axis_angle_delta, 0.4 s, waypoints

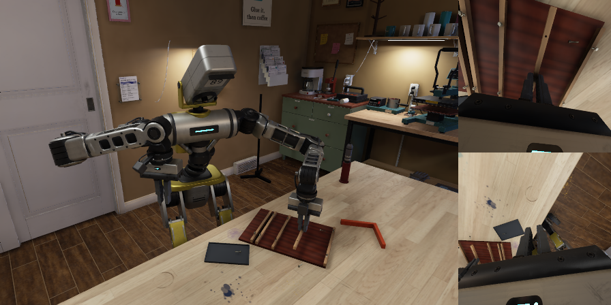R 386 -223 256, 0 0 -100, -57 -82 0, 11. L 443 251 56, 1 0 -100, 78 63 1, 8. Base. Camera 1121 -346 679, -85 38 -36, 41 91 0

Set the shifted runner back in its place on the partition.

left position: 0.2 0.2 -0.8; rotation: 0.00 0.00 1.00 0.5; gripper: 0.7
base: 0.0 0.0 0.0
